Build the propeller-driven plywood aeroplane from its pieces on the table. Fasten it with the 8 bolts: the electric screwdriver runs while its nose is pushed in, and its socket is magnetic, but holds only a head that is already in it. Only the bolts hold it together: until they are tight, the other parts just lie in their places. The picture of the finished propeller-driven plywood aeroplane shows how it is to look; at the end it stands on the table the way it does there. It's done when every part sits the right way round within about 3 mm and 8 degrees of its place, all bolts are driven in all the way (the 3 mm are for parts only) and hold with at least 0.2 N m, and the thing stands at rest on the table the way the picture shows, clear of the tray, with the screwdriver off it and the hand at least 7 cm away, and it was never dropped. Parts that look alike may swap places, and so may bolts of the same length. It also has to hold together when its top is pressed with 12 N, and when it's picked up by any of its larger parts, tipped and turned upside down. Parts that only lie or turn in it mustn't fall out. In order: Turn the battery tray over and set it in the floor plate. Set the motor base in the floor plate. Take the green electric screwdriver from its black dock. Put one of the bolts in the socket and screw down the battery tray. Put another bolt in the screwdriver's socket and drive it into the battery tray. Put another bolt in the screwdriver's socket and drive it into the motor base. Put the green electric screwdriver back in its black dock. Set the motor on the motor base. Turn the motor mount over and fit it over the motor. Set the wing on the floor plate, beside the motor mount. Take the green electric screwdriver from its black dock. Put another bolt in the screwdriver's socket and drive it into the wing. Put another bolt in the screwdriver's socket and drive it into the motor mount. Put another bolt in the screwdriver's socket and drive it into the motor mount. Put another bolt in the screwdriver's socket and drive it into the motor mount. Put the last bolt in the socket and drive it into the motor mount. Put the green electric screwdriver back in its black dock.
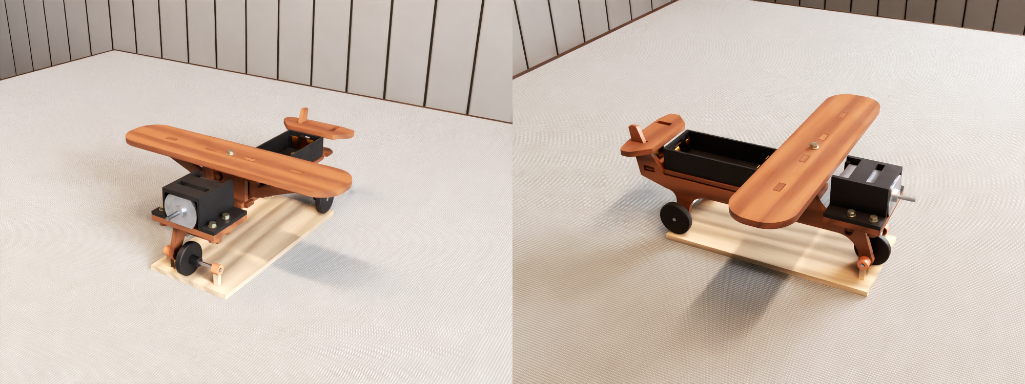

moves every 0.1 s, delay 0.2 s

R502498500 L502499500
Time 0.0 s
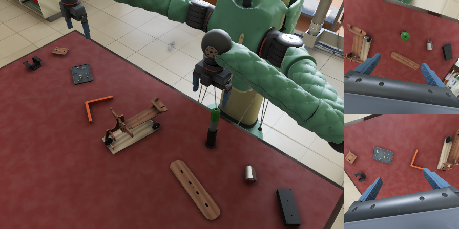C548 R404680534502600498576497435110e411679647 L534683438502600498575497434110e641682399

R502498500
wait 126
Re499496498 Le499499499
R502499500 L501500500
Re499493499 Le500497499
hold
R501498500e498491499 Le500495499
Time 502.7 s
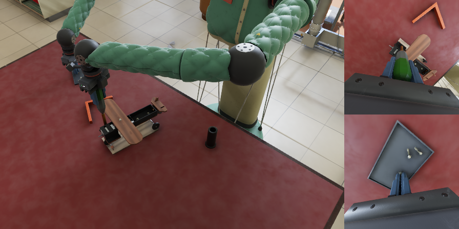C548 R376762565499600498462498407003e423662676 L435703455501600501549499587034e556630421

hold
L504499500
hold
L502499500
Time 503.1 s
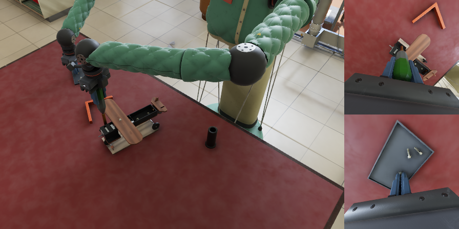C548 R376762565499600498462498407003e423662676 L435703455501600501550499587034e556630421

L501498500
L501498500
L501498500
hold
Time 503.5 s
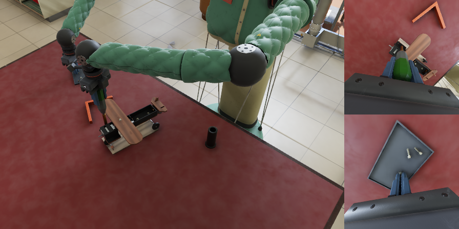C548 R375762565499600498462498407003e423662676 L435704455501600501550499587034e556630421

hold
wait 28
R501495501 L501499500
R501491500 L501500500
R503486497499500499500 L502501500
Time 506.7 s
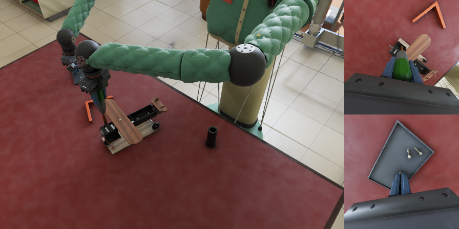C548 R376762565499600498462498407003e423662676 L435704454501600501549499587034e556630421

R506483492498500497500 L502501500
R513482483497500494500 L501501500
R521482473496501492500 L501501500
R525483465495501490500 L501502500
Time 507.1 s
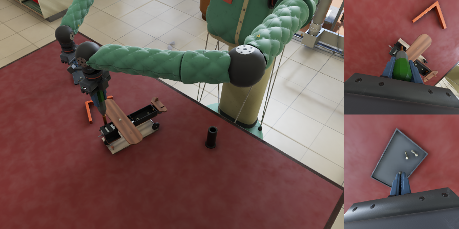C548 R377757563502600496462497407003e423661676 L435705454501600501549499587034e556631421

R527484461495500488500 L501503500
R528485461494500487500 L501504500
R528486464494501488500 L502503500
R530485464494501488500
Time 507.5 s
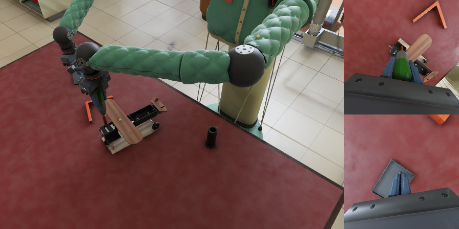C548 R388750547518598489461497408003e420665670 L435706454502600501549498587034e556631421

R530484464494501487500e493515475
R530484463494501487500
R528485463494500488500 L501502500
R529485463494500487500
